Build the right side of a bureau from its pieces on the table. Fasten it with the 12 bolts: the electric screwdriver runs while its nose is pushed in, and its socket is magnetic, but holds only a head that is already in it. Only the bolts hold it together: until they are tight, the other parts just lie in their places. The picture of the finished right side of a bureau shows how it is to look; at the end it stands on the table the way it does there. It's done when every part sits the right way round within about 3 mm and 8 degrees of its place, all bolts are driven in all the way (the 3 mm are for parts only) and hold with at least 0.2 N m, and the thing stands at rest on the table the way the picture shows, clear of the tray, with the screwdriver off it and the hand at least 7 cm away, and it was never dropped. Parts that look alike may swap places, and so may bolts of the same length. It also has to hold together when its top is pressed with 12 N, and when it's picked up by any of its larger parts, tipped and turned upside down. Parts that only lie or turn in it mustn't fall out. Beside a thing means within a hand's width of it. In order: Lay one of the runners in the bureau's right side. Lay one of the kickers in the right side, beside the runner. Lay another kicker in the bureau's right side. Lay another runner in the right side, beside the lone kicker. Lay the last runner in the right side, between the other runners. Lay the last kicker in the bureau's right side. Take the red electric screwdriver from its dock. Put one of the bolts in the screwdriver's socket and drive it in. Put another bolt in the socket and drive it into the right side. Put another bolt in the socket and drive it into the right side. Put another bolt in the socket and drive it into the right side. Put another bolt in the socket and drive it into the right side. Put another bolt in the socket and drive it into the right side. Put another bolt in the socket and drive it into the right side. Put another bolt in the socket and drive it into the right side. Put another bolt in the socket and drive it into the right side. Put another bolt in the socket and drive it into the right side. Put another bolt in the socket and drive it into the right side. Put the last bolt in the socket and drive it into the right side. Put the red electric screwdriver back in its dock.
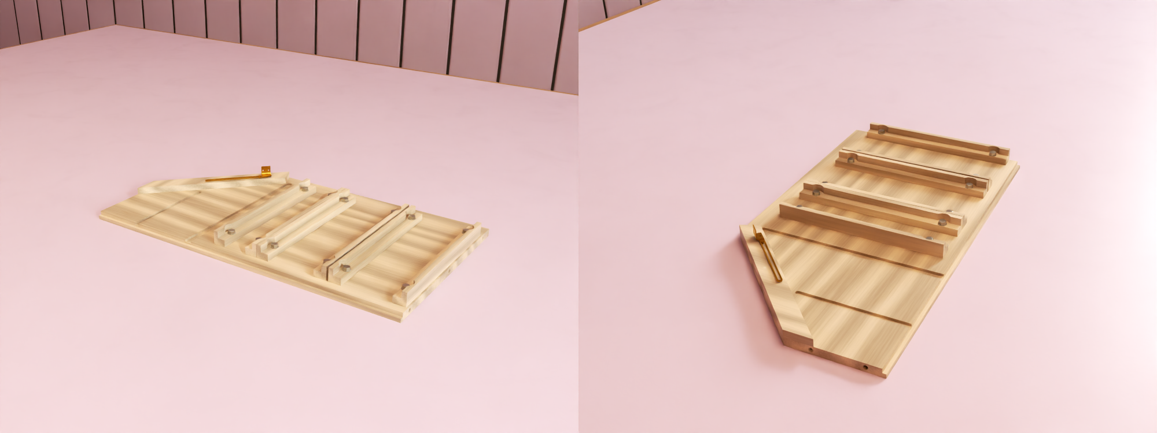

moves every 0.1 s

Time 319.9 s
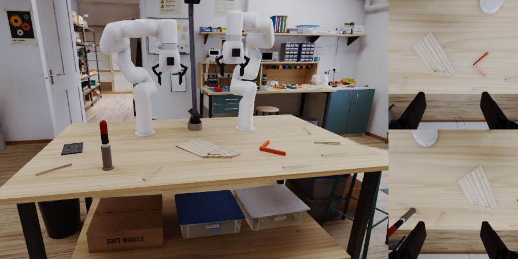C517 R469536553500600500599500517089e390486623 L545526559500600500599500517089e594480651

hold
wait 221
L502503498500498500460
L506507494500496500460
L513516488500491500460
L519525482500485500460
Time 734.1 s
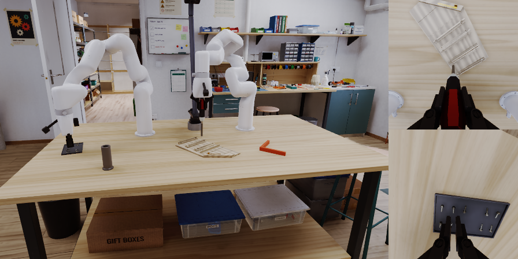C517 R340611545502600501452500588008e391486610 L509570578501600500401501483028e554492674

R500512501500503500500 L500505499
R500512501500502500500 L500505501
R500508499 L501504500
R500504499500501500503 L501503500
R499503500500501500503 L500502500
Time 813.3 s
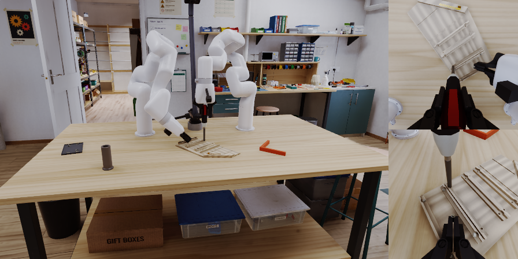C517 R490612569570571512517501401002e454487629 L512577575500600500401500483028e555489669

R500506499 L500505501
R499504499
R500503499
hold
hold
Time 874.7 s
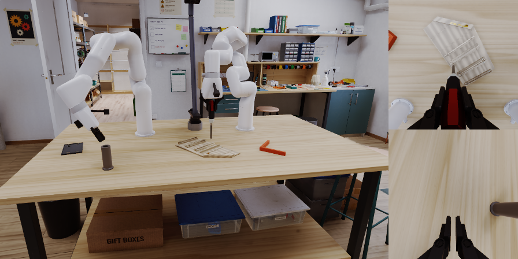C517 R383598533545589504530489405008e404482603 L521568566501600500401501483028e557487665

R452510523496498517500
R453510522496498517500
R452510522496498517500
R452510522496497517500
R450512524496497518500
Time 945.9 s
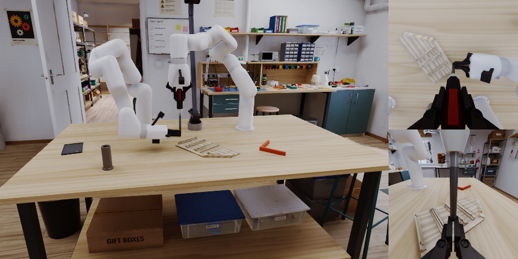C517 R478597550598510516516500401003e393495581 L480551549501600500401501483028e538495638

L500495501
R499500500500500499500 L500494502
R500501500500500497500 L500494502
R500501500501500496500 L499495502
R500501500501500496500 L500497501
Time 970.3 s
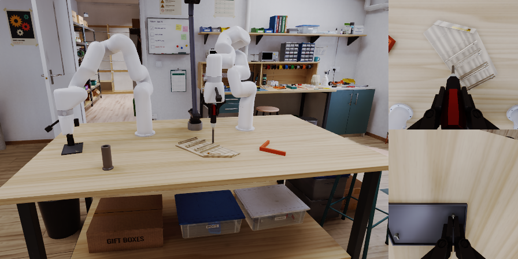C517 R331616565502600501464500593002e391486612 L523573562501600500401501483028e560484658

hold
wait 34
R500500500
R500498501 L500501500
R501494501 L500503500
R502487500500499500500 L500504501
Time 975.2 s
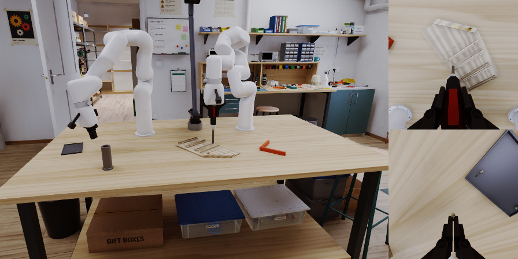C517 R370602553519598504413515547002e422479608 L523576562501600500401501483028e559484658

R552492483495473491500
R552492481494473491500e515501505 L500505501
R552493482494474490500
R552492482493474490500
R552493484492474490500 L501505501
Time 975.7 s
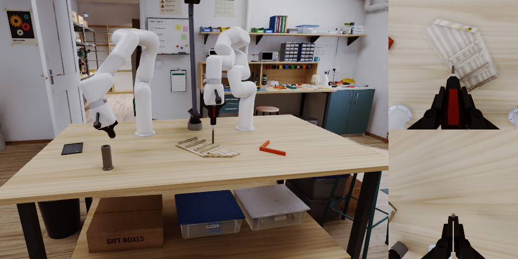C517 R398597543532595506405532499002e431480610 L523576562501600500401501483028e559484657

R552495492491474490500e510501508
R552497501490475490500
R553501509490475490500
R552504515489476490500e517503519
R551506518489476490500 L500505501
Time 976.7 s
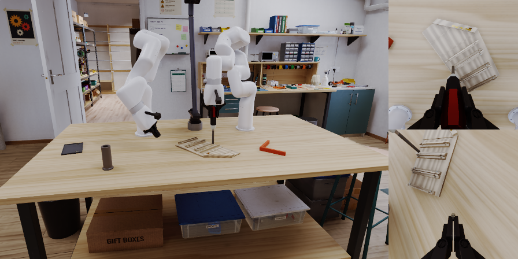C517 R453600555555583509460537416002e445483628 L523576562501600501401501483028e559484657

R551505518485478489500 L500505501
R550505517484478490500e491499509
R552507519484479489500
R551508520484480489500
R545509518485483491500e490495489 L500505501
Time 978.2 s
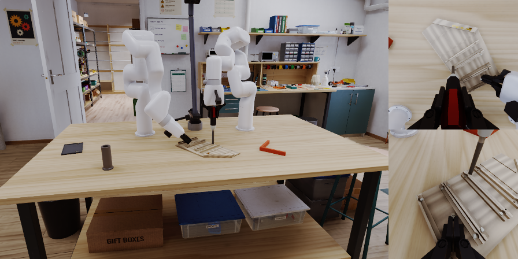C517 R490614569570570512517500401002e428480605 L523577562501600500401501483028e559484657

hold
hold
hold
hold
hold
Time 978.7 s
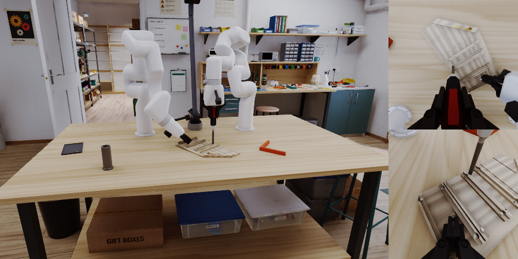C517 R490614569570570512517500401002e428480605 L523577562501600500401501483028e559484657

L500503501
L500502501
L500500500
L500499499
hold
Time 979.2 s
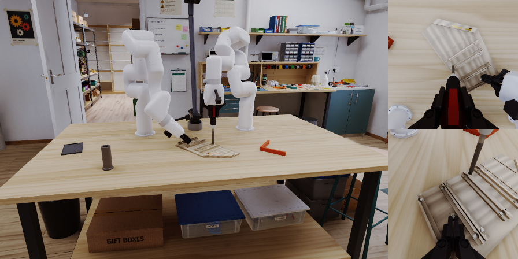C517 R490614569570570512517500401002e428480605 L523576562501600501401501483028e559484657

L500501500
hold
hold
hold
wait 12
L500500500
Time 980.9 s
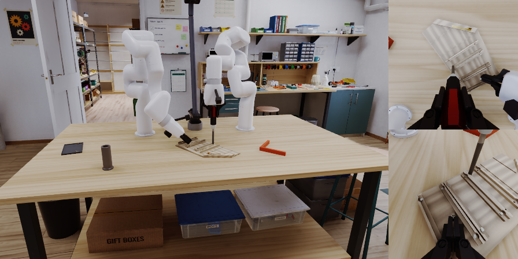C517 R490614569570570512517500401002e428480605 L523576562501600500401501483028e559484657

L500498500
L500491500
L499482499
R499500500 L494473497
R499497499 L487470496
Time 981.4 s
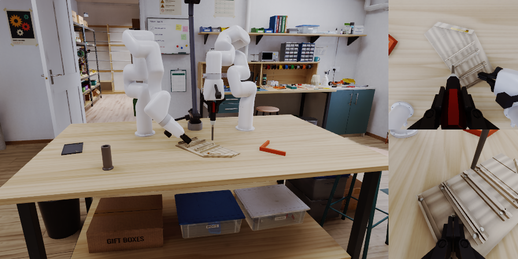C517 R490613569570570512517500401002e428480605 L522568562501600500401500483028e559484659

R497491495500500496500 L476470493
R493484489501500490500 L466474491e500497479
R485481482504500482500 L459478489
R478479474505500474500 L454478487e496499470
R474479469506500470500e423520436 L456477486499500501500
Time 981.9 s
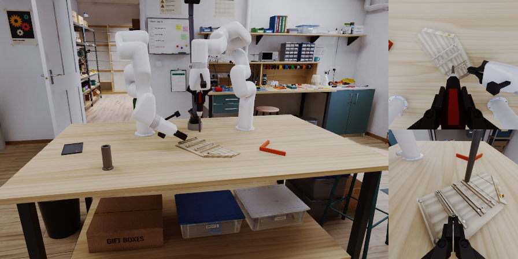C517 R483605560587547514516499401002e420481600 L502555556501600500401501483028e559483648

R474480469506499469500 L455477488
R479483474506499473500 L456480489499500501500
R487486481504500479500e455531471 L458483489
R498490491502500487500 L468490490
R502494496501500494500 L476496493
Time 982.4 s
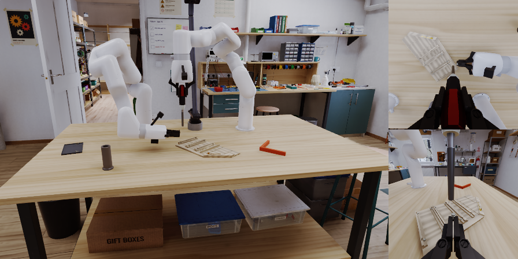C517 R477597550598511516516500401002e393495582 L482547551501600499401500483028e543492640

R504497500 L488503496
L495504498
R501500500
L500501500
L500499500
hold
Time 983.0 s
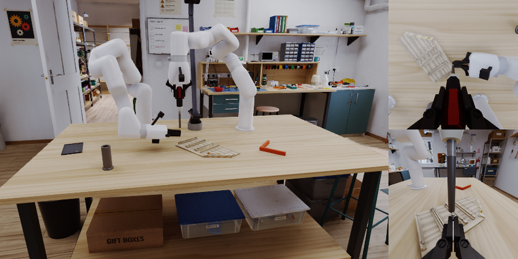C517 R477597550598511516517500401002e392495581 L480549550500600499401500483028e540494638

hold
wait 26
L500501499
L500502499
L500504499
L500503499
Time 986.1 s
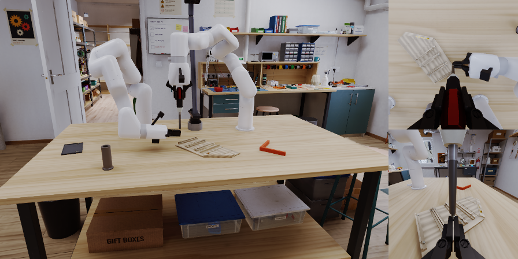C517 R477597550598511516516500401002e392495581 L480550550500600499401500483028e540494638

L500503499
hold
L501500498
R500499500500500499500
L502500500
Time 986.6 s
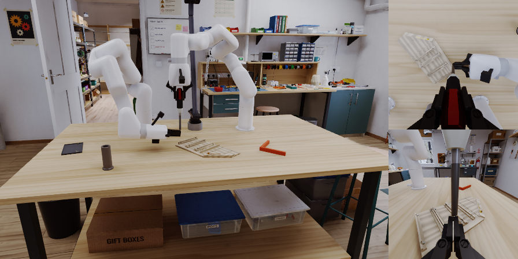C517 R477597550598510516516500401002e392495581 L480551549500600499401500483028e539494638

L501500502
R500500500 L500501503
L498502502
L497501500
L498501499
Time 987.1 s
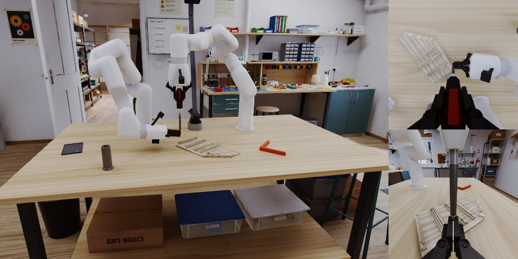C517 R477597550598510516516500401002e392495581 L480551550501600499401500483028e539494638

L500502500
L501504500
L501506500
L501507500
L500507500
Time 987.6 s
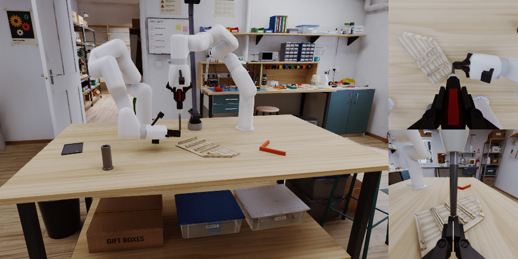C517 R477597550598511516516500401002e392495581 L480552550500600499401500483028e539494639

L500507500
hold
L500503500
L501498500
L501497500
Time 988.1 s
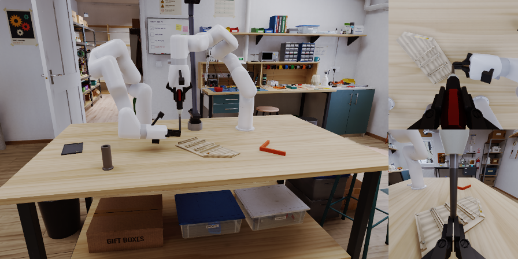C517 R478597550598510516517500401002e392495581 L480552550500600499401500483028e539494639

L501498500
L500499500
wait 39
R500500500500500500514
R500500500500500500503
hold
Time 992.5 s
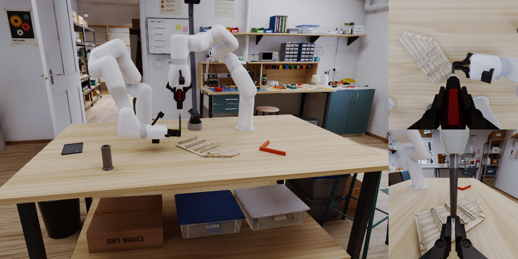C517 R477597550598510516516500401011e392495581 L480552550500600499401500483028e539494639

hold
R499500500
R495500499
R489500497
R483500497504500502500 L505502499
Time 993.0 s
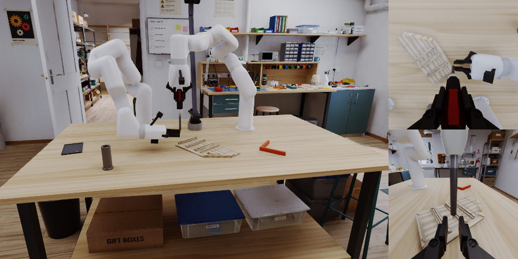C517 R475597549598510516516500401016e391495581 L480552550500600499401500483028e539494639

R477499498509501505500e506491510 L512505498
R473496499516503508500 L523510494
R473494502523504511500 L532513492
R473493504528506513500 L538518491e516489502
R474492504530507514500 L538520490
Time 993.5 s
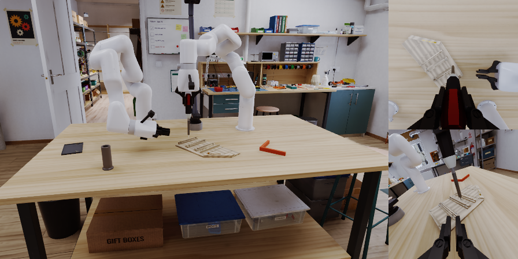C517 R462594550597520515507534406008e398488591 L492558547500600499401500483028e544490640

R474491503531508515500 L531522492
R474491503531509515500 L522521494
R473491503530511515500 L511516497
R474493504529511514500 L505510499
R474492504529513514500 L501505500
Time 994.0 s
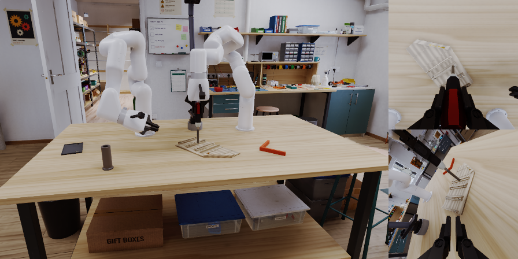C517 R448590552591538514477576440008e412481603 L503568544500600499401500483028e547489640

R475492504528514513500
R474491504528515514500
R474492504528516514500e518498515
R473492503527517514500
R473492505526518513500
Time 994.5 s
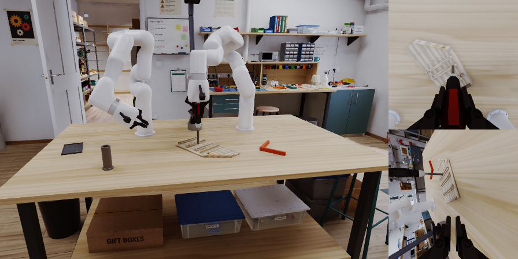C517 R434586554583554512446584494008e424479611 L503568544500600499401500483028e546489640

R474491505525519513500
R474491505525520514500
R473491503525521514500
R473492503524522513500
R474493503523523512500e512502505
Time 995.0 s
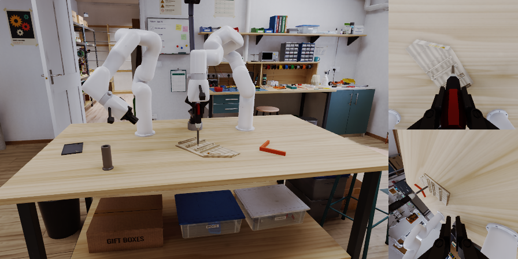C517 R420581556573568509438560551008e434480616 L503568544500600499401500483028e546489640

R474492503522523513500
R473491504521524513500
R473491504520525513500
R474495504519526512500e510503500
R474498503518527512500
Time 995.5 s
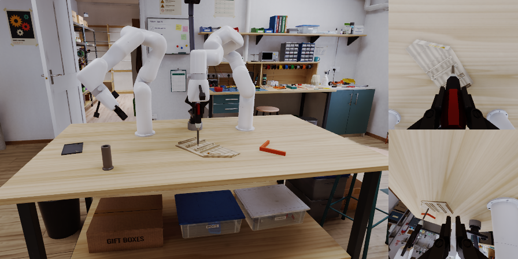C517 R406577558559580507462520590008e441481616 L503568544500600499401500483028e546489640

R474504503517528512500
R474509502516528512500
R475512503515529511500e504501495
R475513504514530511500
R476513505513530511500
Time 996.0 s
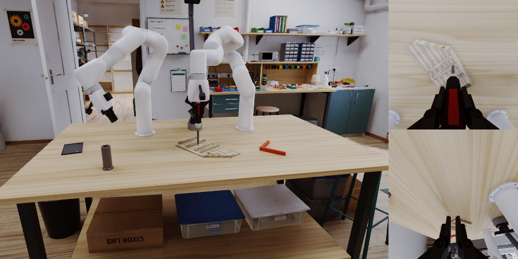C517 R392581560545589504513489599008e444482613 L503568544500600499401500483028e546489640

R475513505512531511500e506502493
R473513504511531512500
R473513504510531511500
R474512503508531510500e502501492
R475512503507532510500
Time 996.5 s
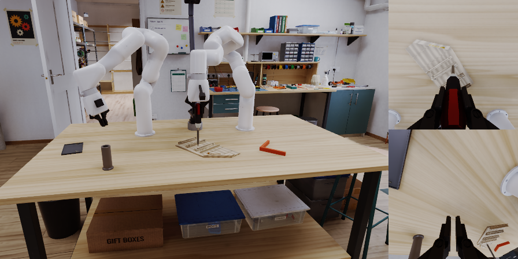C517 R378588562529596501567479571008e445483608 L503568544500600499401500483028e546489641

R475512503506533510500
R475512503505533510500e502502492
R474512503504534510500
R474513503503534510500
R475513503502533509500e495500491
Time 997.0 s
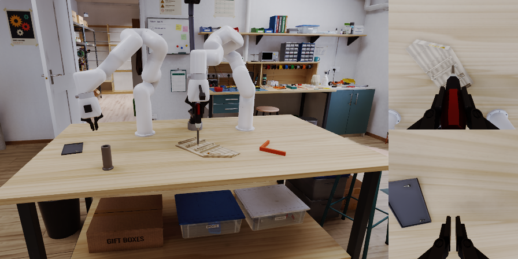C517 R364594564512599497598489517008e443484603 L503568544500600499401500483028e546489641

R476513504501533509500
R476512503499534509500
R476512503498534509500e490499492
R475512503497534508500
R475512503496533508500
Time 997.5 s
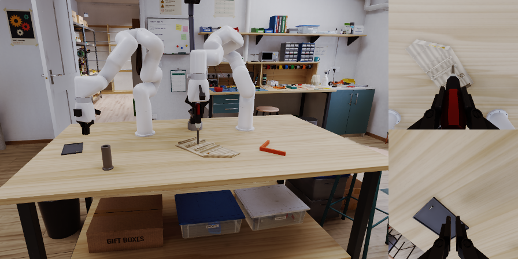C517 R351601566495600494590502456008e437483598 L503568544500600499401500483028e546489641

R475512503494533508500
R475512504493533508500e475497499
R475511504492532507500
R477511502492530507500e472499497
R482508501493523505500e480502492
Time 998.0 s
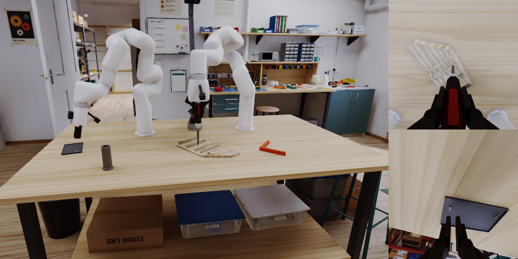C517 R338607568478597491550503413008e424482596 L503568544500600499401500483028e547489641

R487506501495516504500
R493503501497508503500e494502494
hold
hold
R500500500
hold
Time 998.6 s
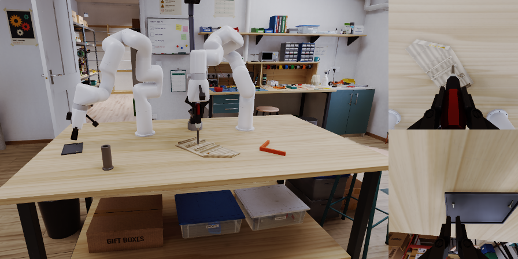C517 R335608568473596489536500407008e421483594 L503568544500600499401500483028e546489640

hold
hold
hold
hold
hold
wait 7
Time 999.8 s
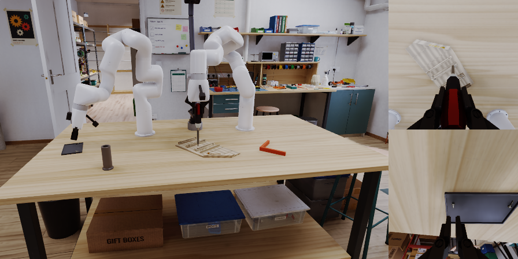C517 R335608568473596489536500407008e421483594 L503568544500600499401500483028e546489640

hold
hold
hold
hold
hold
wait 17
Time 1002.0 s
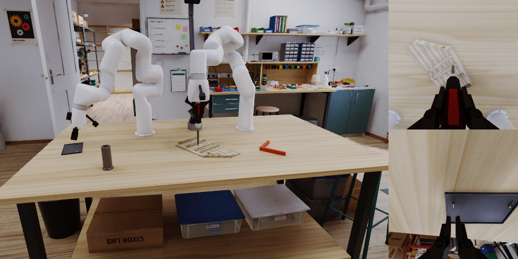C517 R335608568473596489536500407008e421483594 L503568544500600499401500483028e546489640

hold
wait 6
R500501500
R500504500 L500501499
R500508499 L500503498
R500511498500501500500e490504490 L500505498
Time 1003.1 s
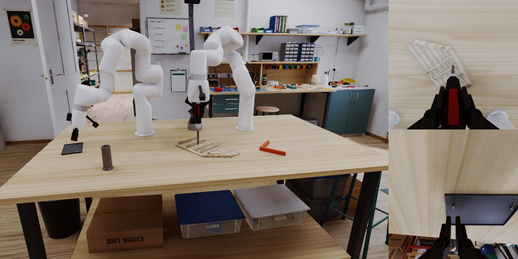C517 R335610568473596489536500407008e418483594 L503569544500600499401500483028e546489640

R500513499 L500505499
R500510500 L500505500
R500507501500500500503 L499504501
R500504499500500500503 L499503500
R500503500500500500503 L500503500
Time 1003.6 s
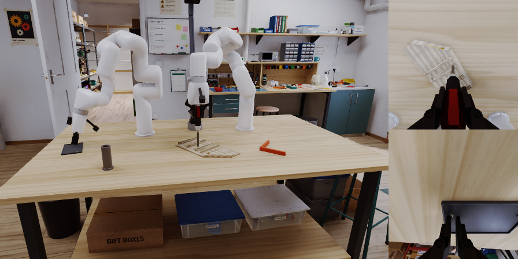C517 R335615568473596489536500407009e415484590 L502572543500600499401500483028e545490640

L500502500
R500501502500500500497
L501500500
R501501500501500499500
R501502500502500495500 L502500501
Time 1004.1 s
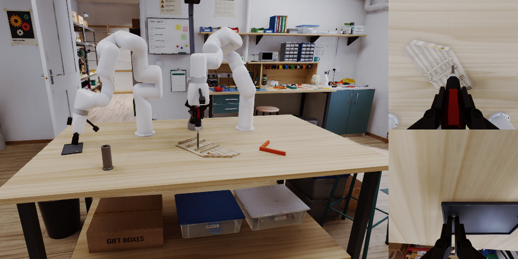C517 R335615568473596490535500406005e414485589 L503573543500600499401500483028e545490640

R503502501503500491500 L500499502
R503502500504500490500 L499499501
R502502499504500491500 L498499500
R501499499503500492500 L499500499
R501501498503500493500 L500500498
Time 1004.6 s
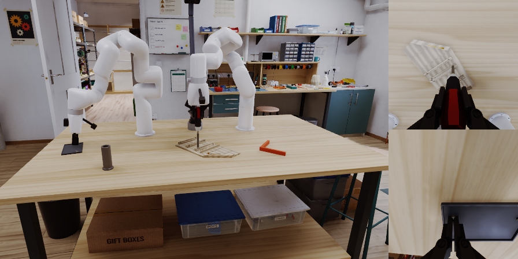C517 R336616568489599496535500406003e417487583 L502573544500600499401500483028e545490640

R499502497502500493497 L501499499
R500502497502499493500 L501499501
R500501500502500496504
R499501500501500499494 L499500501
hold
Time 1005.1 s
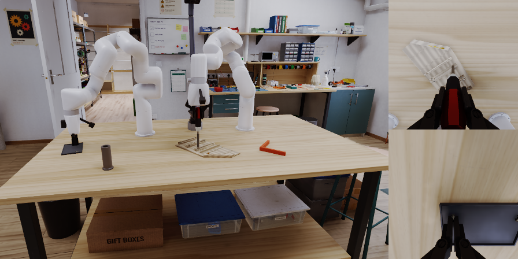C517 R335616567498600500535500406003e416489579 L503573544500600499401500483028e545490640

L499500499
L500500499
R500501500
hold
hold
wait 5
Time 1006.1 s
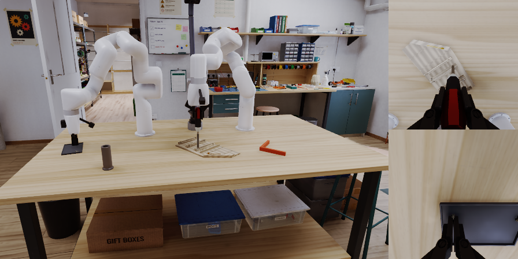C517 R335616567498600499535500406002e416489579 L503573543500600499401500483028e544490640

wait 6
R500498500
R500494500
R500487499500499500500
R503482499500495499500
R510482499500488498500
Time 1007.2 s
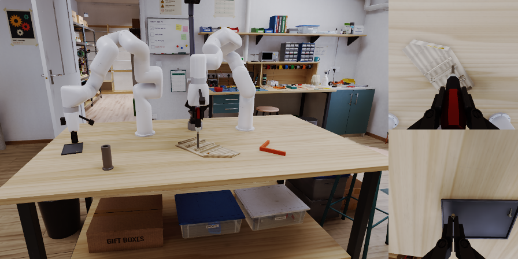C517 R336611567498600499538500408002e418487583 L502573543500600499401500483028e544490640

R518485499501481497500
R524492499501473496500
R527497500501467495500
R529499500500465495500
R529499499499465495500
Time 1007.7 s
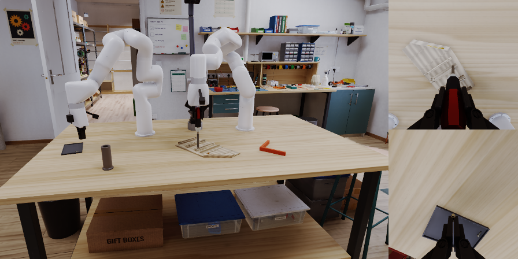C517 R348607566504600500578497438002e423482596 L502573543500600499401500483028e544490640

R530501500499466495500
R529500499498466495500
R530499498497466495500
R529498498497466494500e516500507 L500500500
R530500498497465494500 L500501500
